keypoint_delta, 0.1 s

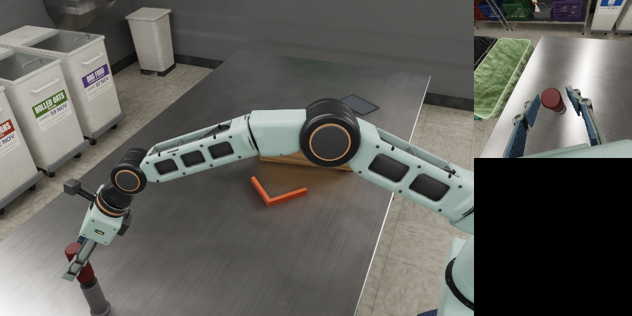R -388 671 577, -61 79 -3, -4 0 100, 64. Base. Camera 859, -4 59 80, 100 6 0

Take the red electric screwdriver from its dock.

R501500500499499500499499500 B500500500
